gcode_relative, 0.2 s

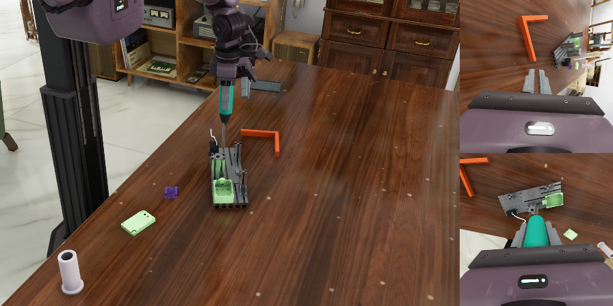R 502 -127 280, 0 0 -100, 32 -95 0, 36. L 431 272 108, 27 -73 -63, -14 -68 72, 8. Base. Camera 901 -1229 873, -27 79 -54, 93 35 4

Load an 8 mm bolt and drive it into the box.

T1 G91 G1 X11.6 Y-30.5 Z-29.3 A0.0 B0.0 C4.0 S26.2
T2 G91 G1 X3.9 Y34.1 Z-6.2 A2.7 B11.6 C10.1 S8.9
